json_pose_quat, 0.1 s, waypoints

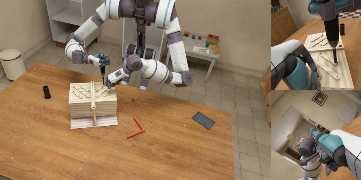R 466 -49 374, -57 82 6, 82 57 3, 0, tips 84 118 99, 32 46 76, 7 44 71. L 543 -23 202, -17 -20 -96, -77 64 0, 0, tips 24 -46 133, 27 -71 136, 9 -54 93. Base. Camera 1587 381 1150, -74 -17 -65, -29 95 8
{"right": {"position": [0.466, -0.049, 0.374], "rotation": [0.642, -0.308, -0.612, -0.344], "gripper": 0.000, "thumb": [0.084, 0.118, 0.099], "index": [0.032, 0.046, 0.076], "middle": [0.007, 0.044, 0.071]}, "left": {"position": [0.543, -0.023, 0.202], "rotation": [0.121, 0.420, -0.898, 0.055], "gripper": 0.000, "thumb": [0.024, -0.046, 0.133], "index": [0.027, -0.071, 0.136], "middle": [0.009, -0.054, 0.093]}, "base": [0.000, 0.000, 0.000]}

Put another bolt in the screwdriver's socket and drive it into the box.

{"right": {"position": [0.466, -0.049, 0.372], "rotation": [0.644, -0.311, -0.609, -0.343], "index": [0.032, 0.049, 0.075], "middle": [0.007, 0.047, 0.069]}, "left": {"position": [0.544, -0.023, 0.203], "gripper": 0.001, "thumb": [0.024, -0.047, 0.133], "index": [0.027, -0.070, 0.136]}, "base": [0.000, 0.001, 0.000]}
